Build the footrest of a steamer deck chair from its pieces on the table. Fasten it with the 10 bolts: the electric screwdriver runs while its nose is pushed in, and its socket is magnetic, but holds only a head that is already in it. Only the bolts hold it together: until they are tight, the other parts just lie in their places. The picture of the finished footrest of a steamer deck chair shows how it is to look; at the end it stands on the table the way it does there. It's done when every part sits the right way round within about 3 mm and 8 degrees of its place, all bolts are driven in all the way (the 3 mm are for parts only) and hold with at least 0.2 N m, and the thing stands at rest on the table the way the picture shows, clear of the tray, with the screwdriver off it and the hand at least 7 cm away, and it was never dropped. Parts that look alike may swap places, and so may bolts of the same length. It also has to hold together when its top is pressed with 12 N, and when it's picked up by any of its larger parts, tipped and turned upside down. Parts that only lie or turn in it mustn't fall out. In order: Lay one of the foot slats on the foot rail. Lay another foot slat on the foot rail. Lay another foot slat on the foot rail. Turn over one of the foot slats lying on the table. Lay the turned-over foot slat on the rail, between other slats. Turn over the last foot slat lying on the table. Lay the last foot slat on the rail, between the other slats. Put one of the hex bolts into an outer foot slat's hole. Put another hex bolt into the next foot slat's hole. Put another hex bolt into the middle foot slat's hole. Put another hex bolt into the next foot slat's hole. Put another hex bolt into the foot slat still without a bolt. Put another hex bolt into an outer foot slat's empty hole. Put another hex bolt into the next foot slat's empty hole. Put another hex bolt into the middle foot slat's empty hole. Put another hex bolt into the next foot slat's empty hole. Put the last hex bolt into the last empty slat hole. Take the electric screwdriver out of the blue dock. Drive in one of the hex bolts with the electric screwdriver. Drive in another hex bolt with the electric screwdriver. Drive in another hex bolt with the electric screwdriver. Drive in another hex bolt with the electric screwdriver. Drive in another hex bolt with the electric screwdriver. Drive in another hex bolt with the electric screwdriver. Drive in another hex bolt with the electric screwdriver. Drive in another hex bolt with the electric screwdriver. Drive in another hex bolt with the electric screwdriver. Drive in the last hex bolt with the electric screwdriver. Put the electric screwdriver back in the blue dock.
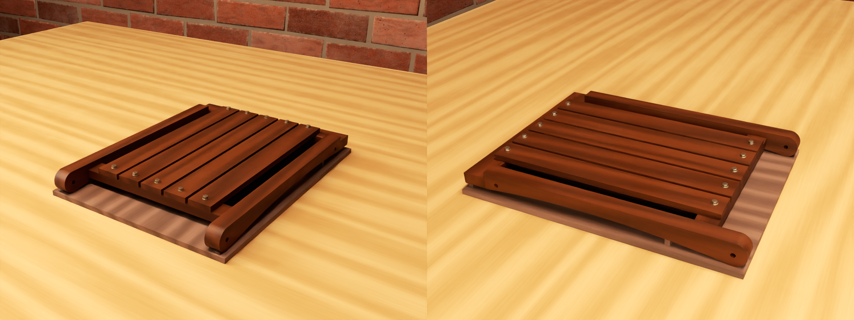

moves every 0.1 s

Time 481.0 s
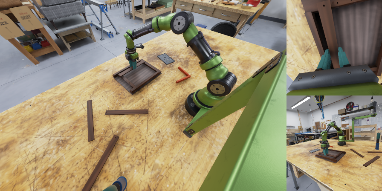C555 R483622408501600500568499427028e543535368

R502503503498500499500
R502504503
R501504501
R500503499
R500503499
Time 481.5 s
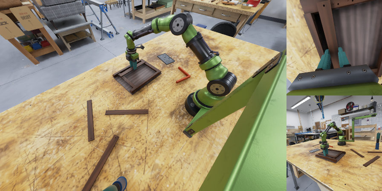C555 R484624409502600499568498427028e543537370

hold
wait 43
R500501500500500499514
R500501500500500499507
hold
hold
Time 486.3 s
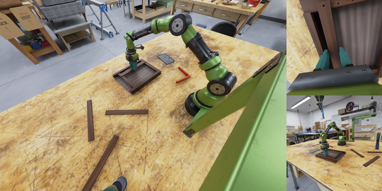C555 R484625408502600499568497427035e542537370

R500498500
R500491499
R501483496500501500509
R499481482500504500500
R497484466500506500500
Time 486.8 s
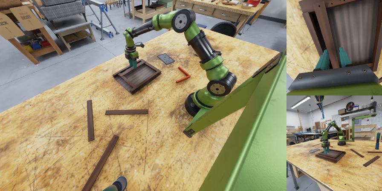C555 R484618403502600499565498424037e544533367

R497490453500508500500
R498495448500511501500
R499499445500512500500
R498501444500513500500
R497501444500514500500
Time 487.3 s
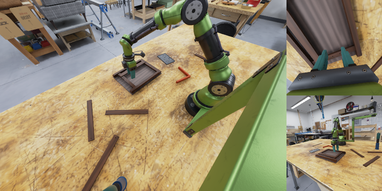C555 R482617375501600499548499412044e545522354

R496500445500514500500
R496500444500514500500
R498501444500514500500
R498500444500514500500
R498500444500514500500
